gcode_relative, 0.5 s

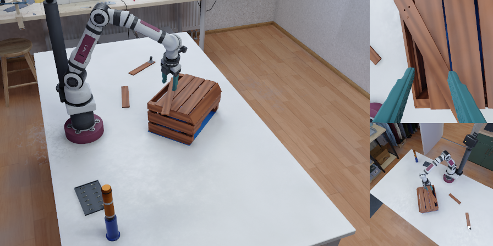R 378 -80 226, 4 30 -95, 47 -85 -24, 48. Camera -82 -1475 1144, 28 74 -61, 94 -35 2

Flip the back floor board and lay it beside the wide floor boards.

G91 G1 X4.0 Y7.2 Z-5.2 A-9.5 B-0.9 C17.8 S48.5
